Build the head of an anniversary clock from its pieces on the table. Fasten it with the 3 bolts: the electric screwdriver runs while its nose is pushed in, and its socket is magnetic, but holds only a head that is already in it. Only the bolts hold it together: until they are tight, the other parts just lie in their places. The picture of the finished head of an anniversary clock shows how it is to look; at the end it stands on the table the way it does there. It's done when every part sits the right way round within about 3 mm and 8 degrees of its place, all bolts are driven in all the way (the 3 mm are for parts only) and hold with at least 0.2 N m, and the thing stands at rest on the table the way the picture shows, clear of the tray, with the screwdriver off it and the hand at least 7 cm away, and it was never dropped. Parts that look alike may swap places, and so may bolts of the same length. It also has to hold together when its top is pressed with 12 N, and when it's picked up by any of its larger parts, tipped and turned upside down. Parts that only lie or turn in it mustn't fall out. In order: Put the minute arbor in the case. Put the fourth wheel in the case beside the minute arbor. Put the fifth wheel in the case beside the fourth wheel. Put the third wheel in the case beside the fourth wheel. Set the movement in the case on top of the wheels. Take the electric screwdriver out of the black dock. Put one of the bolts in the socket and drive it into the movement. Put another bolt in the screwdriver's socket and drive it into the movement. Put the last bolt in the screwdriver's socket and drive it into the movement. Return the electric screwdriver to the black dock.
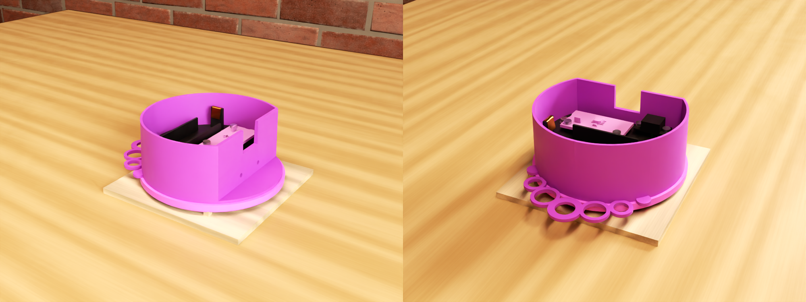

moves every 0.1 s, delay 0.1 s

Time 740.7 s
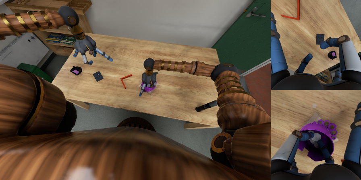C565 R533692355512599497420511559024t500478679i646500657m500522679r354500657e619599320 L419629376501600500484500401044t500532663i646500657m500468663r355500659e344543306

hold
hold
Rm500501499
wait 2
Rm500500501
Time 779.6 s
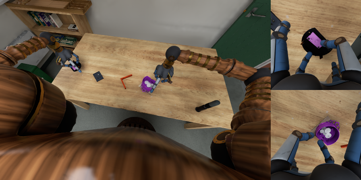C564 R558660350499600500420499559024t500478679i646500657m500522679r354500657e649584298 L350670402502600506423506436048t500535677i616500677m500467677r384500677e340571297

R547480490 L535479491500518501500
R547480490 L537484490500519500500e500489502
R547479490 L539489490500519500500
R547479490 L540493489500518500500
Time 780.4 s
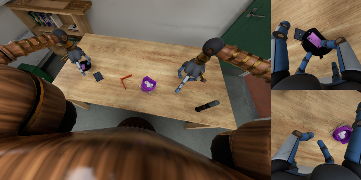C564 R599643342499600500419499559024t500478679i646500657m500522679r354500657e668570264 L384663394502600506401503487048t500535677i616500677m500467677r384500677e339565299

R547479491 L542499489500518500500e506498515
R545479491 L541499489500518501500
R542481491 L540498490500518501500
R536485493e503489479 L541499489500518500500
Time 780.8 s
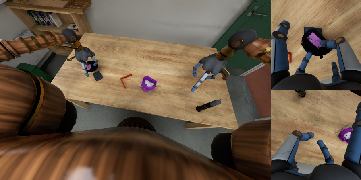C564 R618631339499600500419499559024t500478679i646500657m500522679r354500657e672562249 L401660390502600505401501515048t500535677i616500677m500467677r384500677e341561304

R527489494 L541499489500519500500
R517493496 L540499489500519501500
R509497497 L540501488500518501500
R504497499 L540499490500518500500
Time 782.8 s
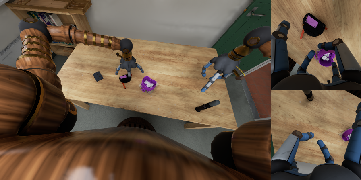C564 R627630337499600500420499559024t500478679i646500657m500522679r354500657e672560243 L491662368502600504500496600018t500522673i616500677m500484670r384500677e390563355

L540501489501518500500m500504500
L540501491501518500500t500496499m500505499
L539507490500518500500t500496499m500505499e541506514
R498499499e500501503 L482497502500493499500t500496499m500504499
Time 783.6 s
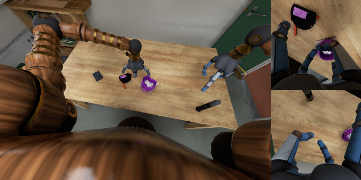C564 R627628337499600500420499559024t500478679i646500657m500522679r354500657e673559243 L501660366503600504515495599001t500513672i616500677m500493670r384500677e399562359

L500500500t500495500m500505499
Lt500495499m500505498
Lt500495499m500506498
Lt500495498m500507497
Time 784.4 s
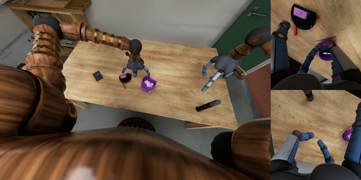C564 R627628337499600500420499559024t500478679i646500657m500522679r354500657e672559243 L501660366502600504514495599000t500509675i616500677m500495673r385500677e399562359

Lt500493496
hold
Lm500509494
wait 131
Lt500501499i507500496m500501498r493500496
Lt500513502i517500491m500483504r483500491
Lt500527505i521500488m500471506r477500486
Lt500521503i519500487m500470506r480500487
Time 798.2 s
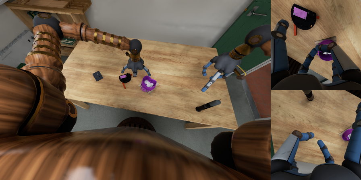C564 R627628337499600500420499559024t500478679i646500657m500522679r354500657e672559243 L501660366502600504514495599011t500517676i627500671m500487674r373500672e399562359

Lt500516502i512500491r485500488
Li505500496
Lt500504500i505500496
Li505500495
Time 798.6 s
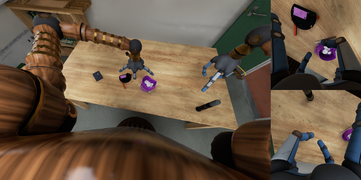C564 R627628337499600500420499559024t500478679i646500657m500522679r354500657e672559243 L501660366502600504514495599057t500539679i642500662m500462679r355500658e399562359

Lm500499500
Li504500496
Li503500497
Li503500497
hold
Li503500497
Li503500497
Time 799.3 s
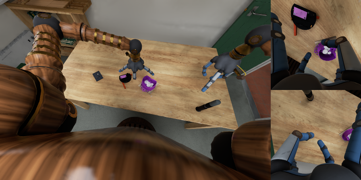C564 R627628337499600500420499559024t500478679i646500657m500522679r354500657e672559243 L501660366502600504514495599058t500539679i639500663m500461679r354500657e399562359

Li506500495
hold
Li505500496
Li503500497
hold
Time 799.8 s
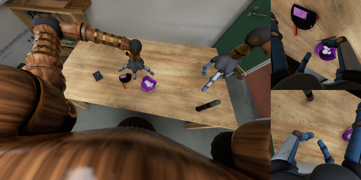C564 R627628337499600500420499559024t500478679i646500657m500522679r354500657e672559243 L501660366502600504514495599058t500539679i645500659m500461679r354500657e399562359

hold
hold
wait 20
L492498502499497500500
L483497507498492501500
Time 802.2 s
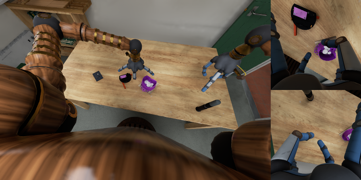C564 R627628337499600500420499559024t500478679i646500657m500522679r354500657e672559243 L500660366502600504514496599058t500539679i646500657m500461679r354500657e398562358

L473496512497487501500
L465495515495484500500
L461495516495482500500e471498485
L461495516495482501500
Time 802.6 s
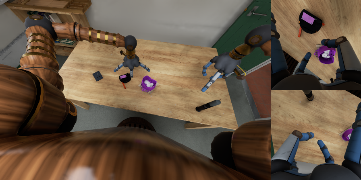C564 R627628337499600500420499559024t500478679i646500657m500522679r354500657e672559243 L490659370501600500497500600058t500539679i646500657m500461679r354500657e390562355

L467495514496485501500
L473496511496488501500
L483498506497492501500e493497495
L493499502
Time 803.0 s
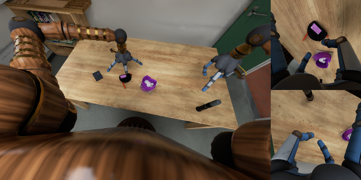C564 R627627337499600500420499559024t500478679i646500657m500522679r354500657e672559243 L476656377501600493474507596058t500539679i646500657m500461679r354500657e380560349

hold
L499500499
hold
hold
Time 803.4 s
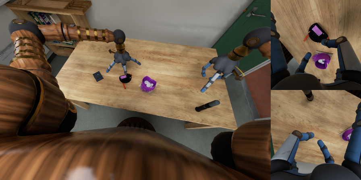C564 R627630337499600500420499559024t500478679i646500657m500522679r354500657e672560243 L474659377500600492471508595058t500539679i646500657m500461679r354500657e379562348

hold
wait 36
L499504499
L500515499
L500526500
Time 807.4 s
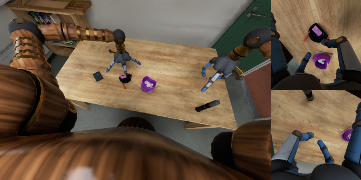C564 R627630337499600500420499559024t500478679i646500657m500522679r354500657e672560243 L475660377500600492471508595058t500539679i646500657m500461679r354500657e379564348

L499534500
L498537500e505521501
L498534499501500499500
L499524499
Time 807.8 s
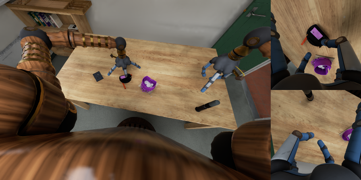C564 R627630337499600500420499559024t500478679i646500657m500522679r354500657e672560243 L474675378500600491471508595058t500539679i646500657m500461679r354500657e381573348

L499512499
hold
hold
hold
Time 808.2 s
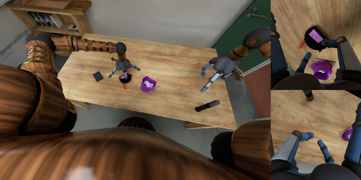C564 R627630337499600500420499559024t500478679i646500657m500522679r354500657e672560243 L474680378501600492471508595058t500539679i646500657m500461679r354500657e381575348

hold
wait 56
L500500499
L500502500
L499506500
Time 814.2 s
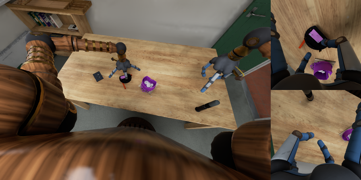C564 R627630337499600500420499559024t500478679i646500657m500522679r354500657e672560243 L475680378501600492471508595058t500539679i646500657m500461679r354500657e381575348

L499511499
L498514498501500499500
L498515498
L497515499501500499500e501508499
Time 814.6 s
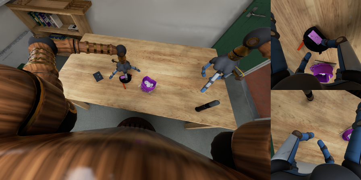C564 R627630337499600500420499559024t500478679i646500657m500522679r354500657e672560243 L474686378502600493471507596058t500539679i646500657m500461679r354500657e381579347

L498513498
L499509499501500499500
L499506499
L499504499
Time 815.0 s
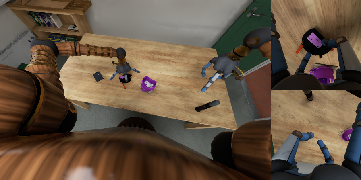C564 R627630337499600500420499559024t500478679i646500657m500522679r354500657e672560243 L474691377503600494471507596058t500539679i646500657m500461679r354500657e381582347

L499502499
L500501499
hold
hold
hold
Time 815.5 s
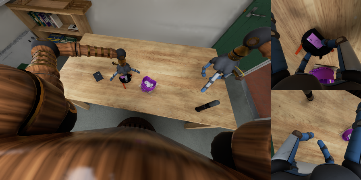C564 R627630337499600500420499559024t500478679i646500657m500522679r354500657e672560243 L474692377503600494471507596058t500539679i646500657m500461679r354500657e382582347

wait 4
Lt500497499i499500501m500505498r500500501
Lt500495498i495500504m500508497r503500503
Li493500506r506500505
Li492500506m500506498r508500506
Lt500497499i493500505m500506498r508500506
Li493500505m500506498r506500505
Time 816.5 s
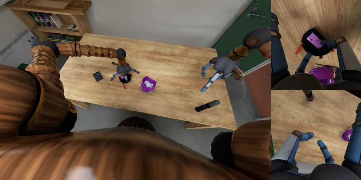C564 R627630337499600500420499559024t500478679i646500657m500522679r354500657e672560243 L474692377503600494471507596049t500535677i640500663m500466677r359500662e382582347

Lt500497499i494500504m500507497r506500504
Lt500496499i494500504m500508497r507500505
Lt500495498i494500504m500509496r508500505
Lt500494498i494500504m500511496r507500504
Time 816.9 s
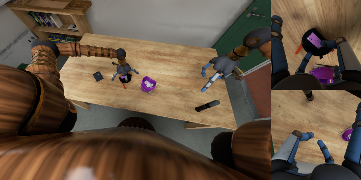C564 R627630337499600500420499559024t500478679i646500657m500522679r354500657e672560243 L474692377503600494471507596048t500534677i631500669m500466677r369500669e382582347

Li494500504m500512495r506500503
Lt500493497i495500503m500513495r505500503
Lt500492497i495500503m500514494r505500503
Lt500491496i495500502m500515493r505500503
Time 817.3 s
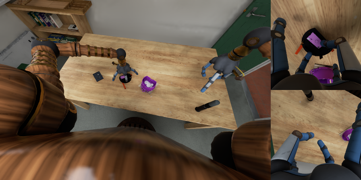C564 R627630337499600500420499559024t500478679i646500657m500522679r354500657e672560243 L474692377503600494471507596048t500534677i624500673m500466677r376500673e382582347

L499499500t500490496i495500502m500516493r505500503
L499497500i495500502r505500502
L499492499
L499487498
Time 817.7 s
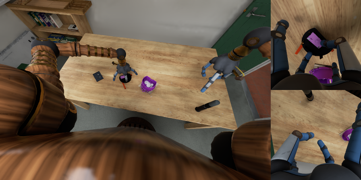C564 R627630337499600500420499559024t500478679i646500657m500522679r354500657e672560243 L474691377503600494471507596048t500535677i618500676m500467677r383500676e381581347

L500482499i498500501r501500501
L500479499
L499480500
L499485500e501490503
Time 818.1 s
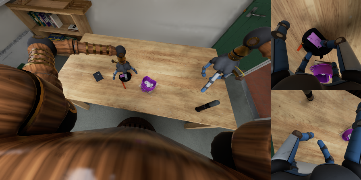C564 R627630337499600500420499559024t500478679i646500657m500522679r354500657e672560243 L474683377503600494471506596048t500535678i616500677m500467677r384500677e380577347

L499492500
hold
L499499499
hold
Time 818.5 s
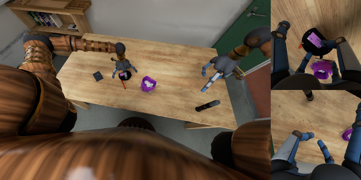C564 R627630337499600500420499559024t500478679i646500657m500522679r354500657e672560243 L474680377503600494471507596048t500535678i616500677m500467677r384500677e380574347

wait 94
L500498499
L500496499
L501492499500502500500
L504485498500504500500
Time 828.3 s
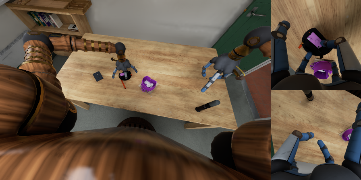C564 R627630337499600500420499559024t500478679i646500657m500522679r354500657e672560243 L475679377503600494472507596048t500535678i616500677m500467677r384500677e380574348

L507479496501506500500
L511474495502510499500
L516471494502512499500e510483508
L522474491502514499500
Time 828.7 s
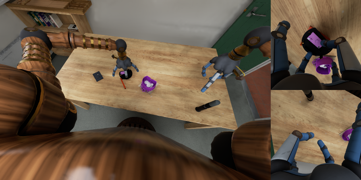C564 R627630337499600500420499559024t500478679i646500657m500522679r354500657e672560243 L479669376503600496483505598048t500535678i616500677m500467677r384500677e382567350

L527480489502515500500
L531487488502515500500
L536492488502515499500e531496517
Re500501503 L539497486502516499500
